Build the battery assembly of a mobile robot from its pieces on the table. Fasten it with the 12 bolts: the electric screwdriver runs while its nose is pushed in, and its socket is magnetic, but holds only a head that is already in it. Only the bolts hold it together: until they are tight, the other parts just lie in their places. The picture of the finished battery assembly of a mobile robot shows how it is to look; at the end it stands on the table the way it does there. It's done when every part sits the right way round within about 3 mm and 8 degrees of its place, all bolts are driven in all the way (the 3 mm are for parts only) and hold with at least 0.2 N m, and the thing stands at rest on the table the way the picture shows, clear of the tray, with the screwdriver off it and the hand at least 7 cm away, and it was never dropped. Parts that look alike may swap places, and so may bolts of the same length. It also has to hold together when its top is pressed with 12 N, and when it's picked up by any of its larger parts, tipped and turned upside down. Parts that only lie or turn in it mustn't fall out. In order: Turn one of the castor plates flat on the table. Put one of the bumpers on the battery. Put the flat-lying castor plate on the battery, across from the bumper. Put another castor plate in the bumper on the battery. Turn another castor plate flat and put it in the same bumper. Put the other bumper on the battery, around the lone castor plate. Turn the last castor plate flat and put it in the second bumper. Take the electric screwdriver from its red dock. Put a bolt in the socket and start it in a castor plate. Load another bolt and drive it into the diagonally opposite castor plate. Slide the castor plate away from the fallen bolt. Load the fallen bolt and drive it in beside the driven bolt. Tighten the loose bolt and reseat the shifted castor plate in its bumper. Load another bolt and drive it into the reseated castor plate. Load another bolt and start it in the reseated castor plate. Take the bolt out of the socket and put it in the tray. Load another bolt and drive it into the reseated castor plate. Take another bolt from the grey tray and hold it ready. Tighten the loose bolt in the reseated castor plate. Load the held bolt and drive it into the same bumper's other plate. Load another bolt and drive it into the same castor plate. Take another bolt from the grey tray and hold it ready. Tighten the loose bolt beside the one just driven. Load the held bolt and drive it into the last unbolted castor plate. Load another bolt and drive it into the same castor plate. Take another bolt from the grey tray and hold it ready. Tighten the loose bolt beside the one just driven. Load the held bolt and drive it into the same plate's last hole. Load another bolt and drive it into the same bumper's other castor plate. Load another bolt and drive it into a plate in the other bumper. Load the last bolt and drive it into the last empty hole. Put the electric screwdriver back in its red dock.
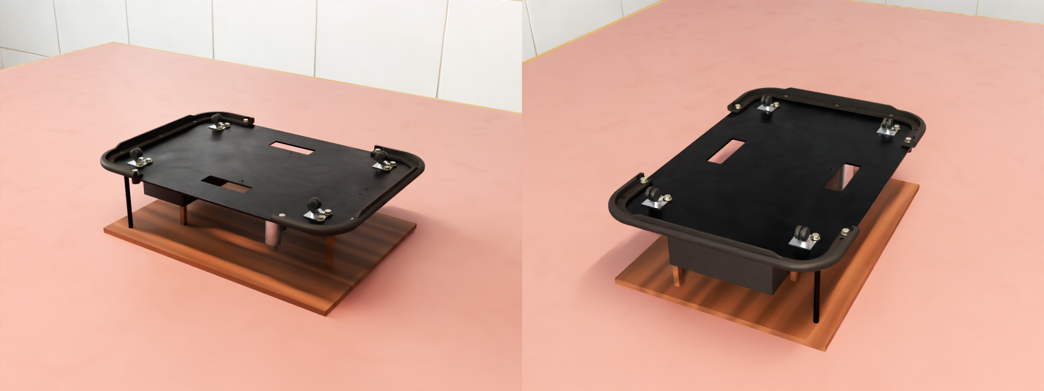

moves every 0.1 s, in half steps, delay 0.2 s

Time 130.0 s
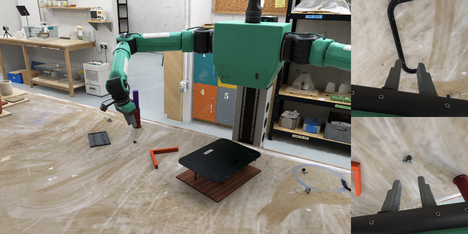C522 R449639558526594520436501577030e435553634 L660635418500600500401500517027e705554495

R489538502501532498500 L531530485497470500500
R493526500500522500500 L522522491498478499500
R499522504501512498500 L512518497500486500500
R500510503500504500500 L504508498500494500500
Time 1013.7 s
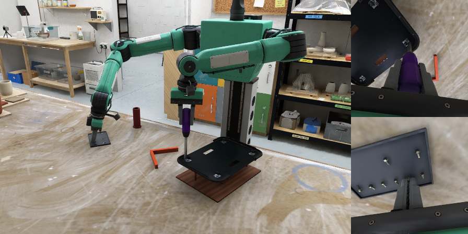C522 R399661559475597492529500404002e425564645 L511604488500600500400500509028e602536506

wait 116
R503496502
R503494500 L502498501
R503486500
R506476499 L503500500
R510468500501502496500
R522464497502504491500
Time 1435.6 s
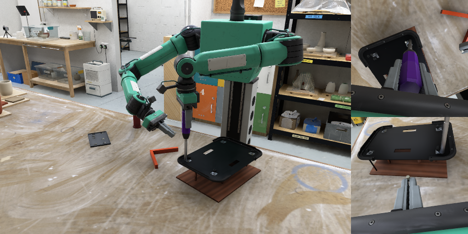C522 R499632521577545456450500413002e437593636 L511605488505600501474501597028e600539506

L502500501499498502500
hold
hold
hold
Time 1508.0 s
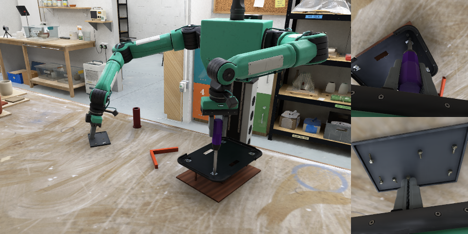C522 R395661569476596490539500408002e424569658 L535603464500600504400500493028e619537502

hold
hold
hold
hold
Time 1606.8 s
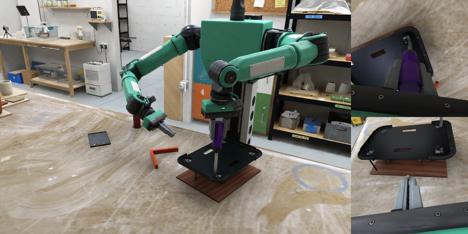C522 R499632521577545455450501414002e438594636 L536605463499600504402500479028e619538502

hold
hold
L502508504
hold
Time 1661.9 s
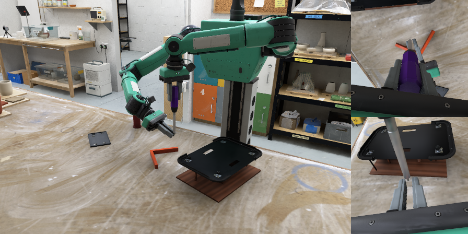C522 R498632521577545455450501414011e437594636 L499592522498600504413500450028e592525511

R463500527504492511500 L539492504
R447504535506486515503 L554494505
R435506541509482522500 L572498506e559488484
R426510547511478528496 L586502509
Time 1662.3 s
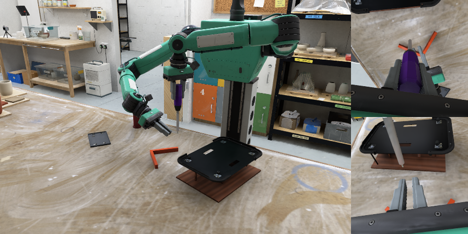C522 R493632525576550459452500412011e435591639 L504591523498600504413500450028e597523510

R418516551511474533500 L594508510
R410520555511472536497 L596516511
R403522557511472538500 L596518511
R404520556510472537500 L590514512
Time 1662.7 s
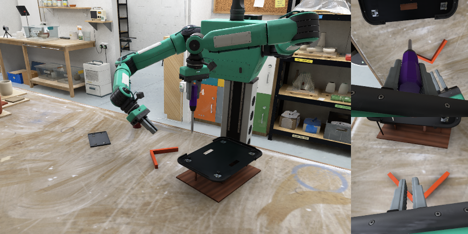C522 R477634534570566474467498406010e431583641 L520592524497600504413499450028e612521506

R402520555509472539500e489464502 L582512511
R403518550506472539500 L570512510
R402518549503472540500 L557512507
R404520549500470540500 L544510505
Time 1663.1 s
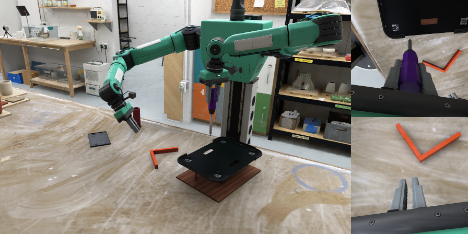C522 R455639546553585492488499401009e428575643 L540596527497600504413500450028e630522504

R403520547497470540500 L528506503
R400518548496472539500 L515504504
R397518545494472538500
R395518544493472537500
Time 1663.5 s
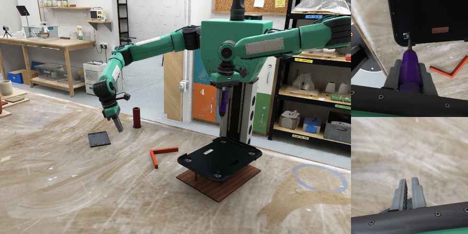C522 R433644557526596501510498401009e426570647 L549599527498600504413500450028e639524504

R402518542491474536500e493486537
R407518538489474534500
R421518533489476532500
R437516531490480527500
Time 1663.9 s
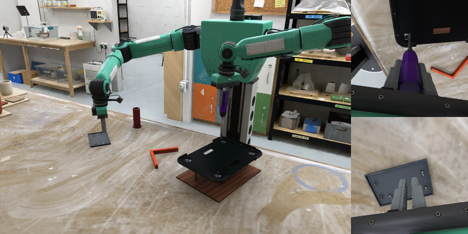C522 R411648566499600498531499405009e424567656 L549599528498600504413500450028e639524504

R455514524493486520500
R467512518495490514500
R483510510496494509500
R494510508
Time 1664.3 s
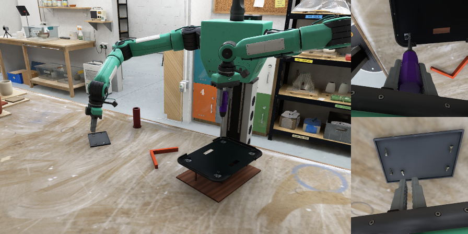C522 R396652572481598490545500411009e423567664 L549599528498600504413500450028e639524504

hold
hold
hold
hold
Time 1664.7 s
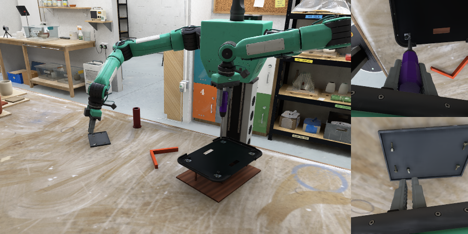C522 R393655574477597488548500412009e424567666 L549599528498600504413500450028e639524504

hold
hold
hold
hold
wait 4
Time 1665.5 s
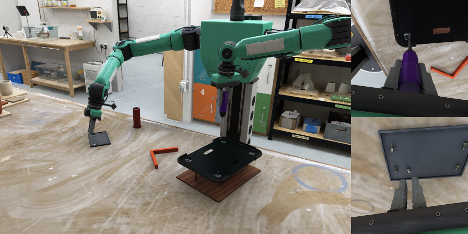C522 R393655574477597488548500412009e424567666 L549599528498600504413500450028e639524504

hold
hold
hold
hold
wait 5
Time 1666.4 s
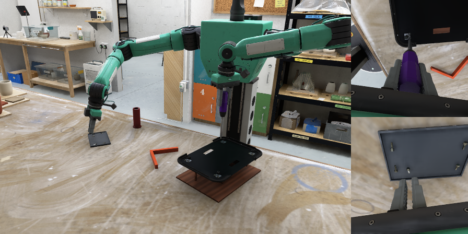C522 R393655574477597488548500412009e424567666 L549599528498600504413500450028e639524504

hold
hold
hold
hold
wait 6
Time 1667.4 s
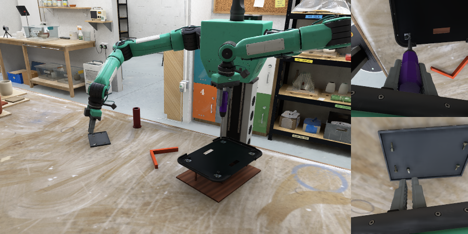C522 R393655574477597488548500412009e424567666 L549599528498600504413500450028e639524504

hold
hold
hold
hold
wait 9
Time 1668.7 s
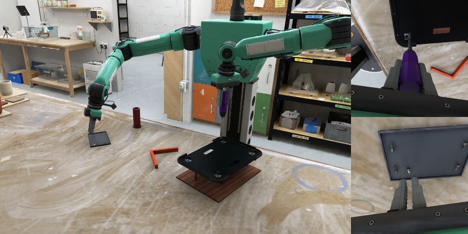C522 R393655574477597488548500412009e424567666 L549599528498600504413500450028e639524504

hold
hold
hold
hold
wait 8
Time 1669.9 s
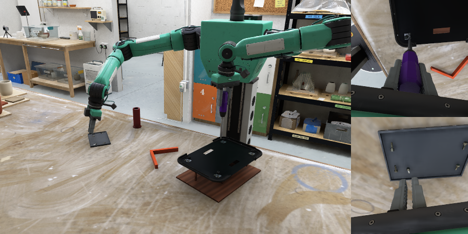C522 R393655574477597488548500412009e424567666 L549599528498600504413500450028e639524504

hold
hold
hold
hold
hold
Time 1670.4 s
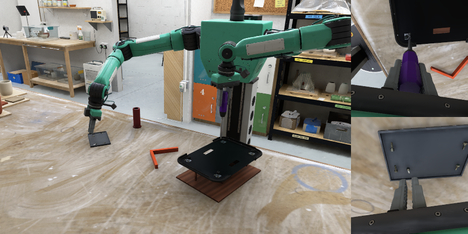C522 R393655574477597488548500412009e424567666 L549599528498600504413500450028e639524504

hold
hold
hold
hold
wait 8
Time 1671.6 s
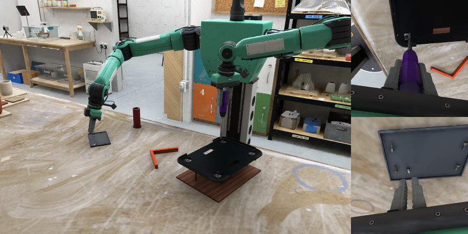C522 R393655574477597488548500412009e424567666 L549599528498600504413500450028e639524504

hold
hold
hold
hold
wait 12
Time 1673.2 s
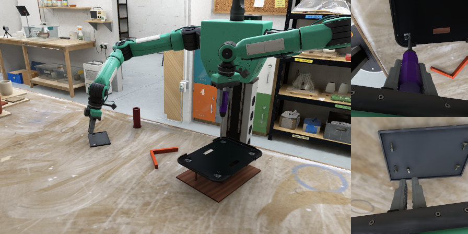C522 R393655574477597488548500412009e424567666 L549599528498600504413500450028e639524504

hold
hold
hold
hold
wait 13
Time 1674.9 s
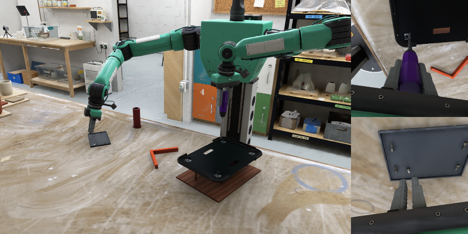C522 R393655574477597488548500412009e424567666 L549599528498600504413500450028e639524504

hold
hold
hold
hold
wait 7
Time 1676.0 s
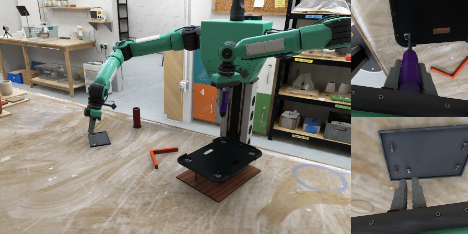C522 R393655574477597488548500412009e424567666 L549599528498600504413500450028e639524504

hold
hold
hold
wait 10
R502498501 L504498501
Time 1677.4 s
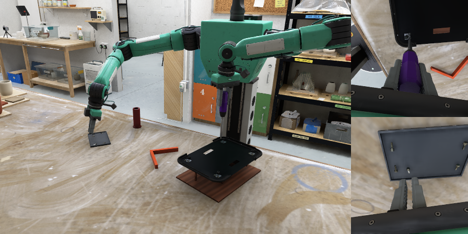C522 R393655574477597488548500412009e424567666 L549599528498600504413500450028e639524504

R503500500 L504500501
R503504500 L503502502
R503510500 L503506502e496500499
R504514501 L503510502
R504516501 L502510501
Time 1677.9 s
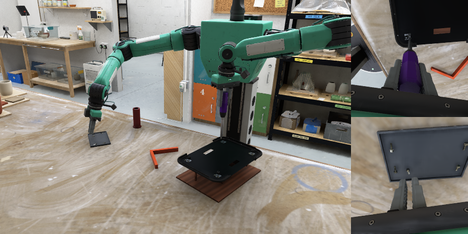C522 R393656574477597488547500412009e424567665 L550600528498600504413500450028e639525504

R504514501500498500500 L502508501
R503510500 L503504500
R503506500
R503504500
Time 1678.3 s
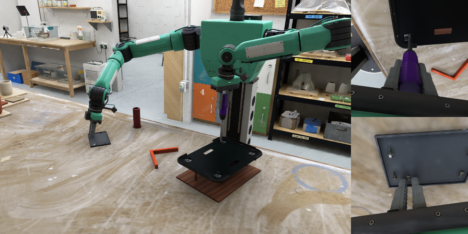C522 R393660574477597488548500412009e424569665 L550603528498600504413500450028e639525504

L503500502
R502500501 L503500500
R502500501499500502497
L503498502
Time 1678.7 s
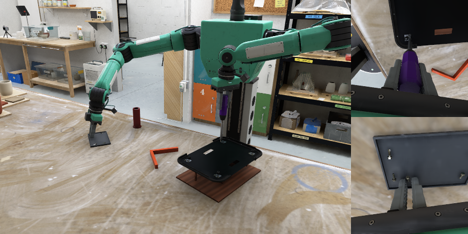C522 R393661574477597488548500412009e424569664 L550603528498600504413500450028e639525504

R502500501500500500500 L501498506
R502500501500500500497 L502498504
L503498500
L504498498
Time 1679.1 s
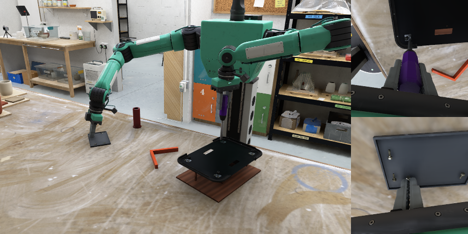C522 R393661574477597487548500412002e424569664 L550603528498600504413500450028e639526504

R503500500500500500506 L504498498
L502498501
L500498503
R502500501 L502498501
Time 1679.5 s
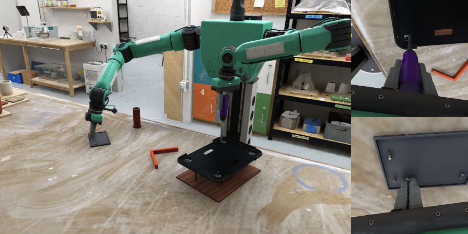C522 R393661574477597487548500412002e424569664 L550604528498600504413500450028e639526504

L502496497
hold
hold
L501496506
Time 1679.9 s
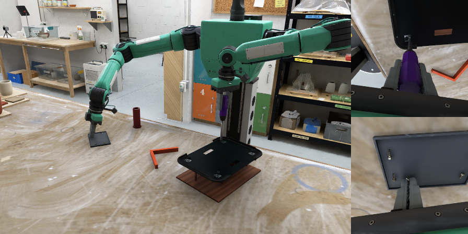C522 R393661574477597487548500412002e424569664 L550604527498600504413500450028e639526504

L500498507
L500500503
hold
L504498498
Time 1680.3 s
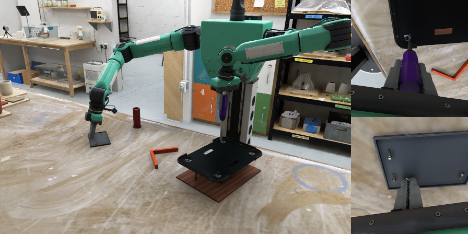C522 R393661574477597487548500412002e424569664 L549604528498600504413500450028e638526504

hold
hold
hold
hold
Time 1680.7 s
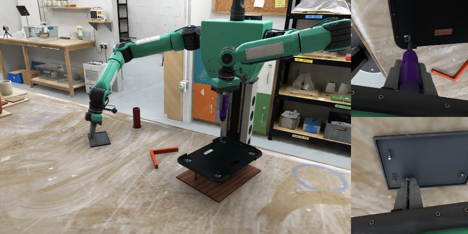C522 R393661574477597487548500412002e424569664 L550604528498600504413500450028e639526504

hold
hold
hold
hold
hold
L502498501
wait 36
R502498501
R502492501 L500500503
R503484500
R504474498 L503498502
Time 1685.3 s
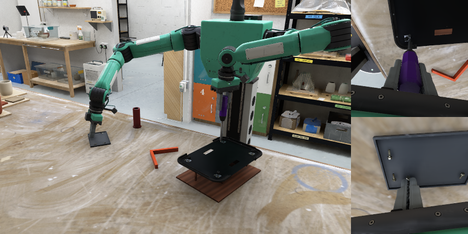C522 R393661574477597487548500412002e424569664 L550604528498600504413500450028e639526504

R514466495501504496500
R524462491504508491500
R543464482506510485500
R561468475509514482500
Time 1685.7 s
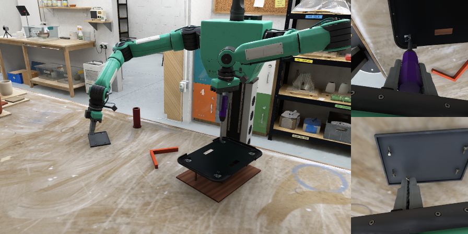C522 R394656573478597488547499412002e424568665 L549604528498600504413500450028e638526504

R577474467511520476500
R591478461510524470500
R598480458511526466500e507506440
R601480458510528463500
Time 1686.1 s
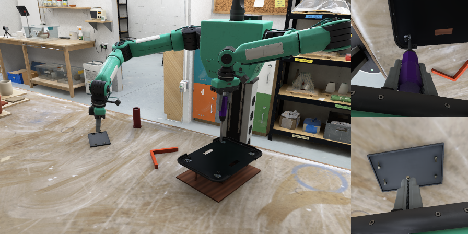C522 R406650568491599495537499407002e424567659 L549604528498600504413500450028e638526504

R605480456509528462500
R611480455506528462500
R610480452503528462500
R606480451503528462500
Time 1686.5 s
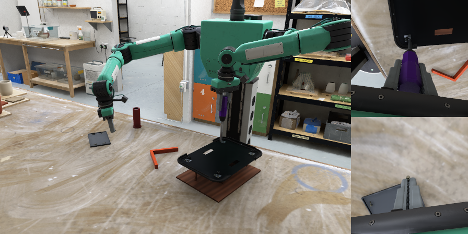C522 R428646558518598502517499401002e425569648 L550604528498600504413500450028e638526504

R602480449500528463500
R604482447496528462500
R604480447493528462500e514530481
R602478449493528462500
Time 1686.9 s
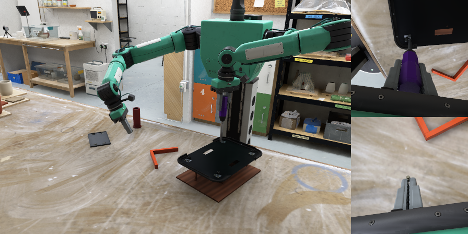C522 R451642547545590497495500400002e428575641 L550604528498600504413500450028e638526504

R601474448490528463500
R601476448487528463500
R595478449486528465500
R588480451487526468500
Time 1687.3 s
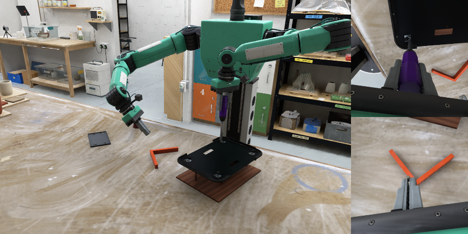C522 R473638536566573482474499403002e431582638 L550604528498600504413500450028e638526504

R575482459489522472500
R564486468489518477500
R544488478492514484500e514520495
R528492486494510491500
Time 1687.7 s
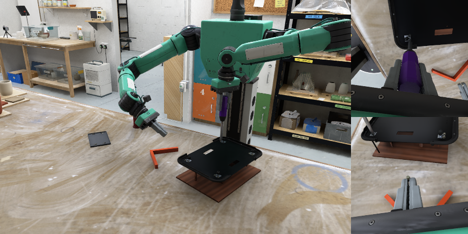C522 R492633525576554463457500410002e436591637 L550604528498600504413500450028e638526504

R516494495
R507498500
hold
hold
